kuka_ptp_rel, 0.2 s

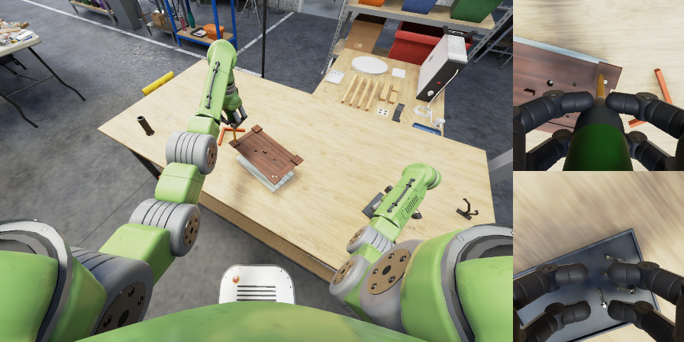R joints 45 6 35 60 41 -132 -108, 375 -538 22, -14 -4 -99, -34 94 0, 14, tips 18 -15 130, 18 15 130, -18 15 131, -18 -15 131. L joints -9 47 39 25 58 -144 -57, 669 101 253, 0 -2 -100, 55 83 -2, 8, tips 19 13 129, 18 -12 130, -18 -8 129, -18 11 129. Torso joints 691. Base. Camera 105 -1 764, 54 1 -84, 1 -100 0

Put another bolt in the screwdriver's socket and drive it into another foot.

R: GRIP(14.2)
L: PTP_REL {A1 -0.04, A2 0.40, A3 -0.50, A4 -0.01, A5 -0.20, A6 0.26, A7 -0.17}
L: GRIP(0.0)
